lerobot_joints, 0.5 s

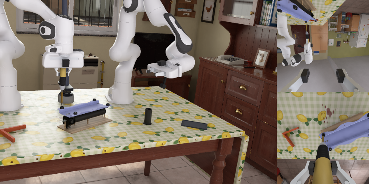R joints 49 -20 -16 147 -7 53 39, 409 -133 284, 1 -1 -100, -1 100 -1, 31. L joints -28 -1 5 142 74 91 -142, 501 330 304, 17 -97 -17, 99 17 0, 56. Camera 2086 -572 699, -85 44 -27, 44 89 9
{"right_j1.pos": 49.4, "right_j2.pos": -20.2, "right_j3.pos": -15.9, "right_j4.pos": 146.9, "right_j5.pos": -7.3, "right_j6.pos": 52.7, "right_j7.pos": 38.6, "right_grip.pos": 39, "left_j1.pos": -28.1, "left_j2.pos": -1.0, "left_j3.pos": 5.0, "left_j4.pos": 141.5, "left_j5.pos": 73.7, "left_j6.pos": 90.7, "left_j7.pos": -142.0, "left_grip.pos": 69}

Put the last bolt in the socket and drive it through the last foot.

{"right_j1.pos": 49.5, "right_j2.pos": -19.1, "right_j3.pos": -15.9, "right_j4.pos": 147.2, "right_j5.pos": -7.1, "right_j6.pos": 51.3, "right_j7.pos": 38.7, "right_grip.pos": 0, "left_j1.pos": -28.1, "left_j2.pos": -1.0, "left_j3.pos": 5.0, "left_j4.pos": 141.5, "left_j5.pos": 73.7, "left_j6.pos": 90.7, "left_j7.pos": -142.0, "left_grip.pos": 69}
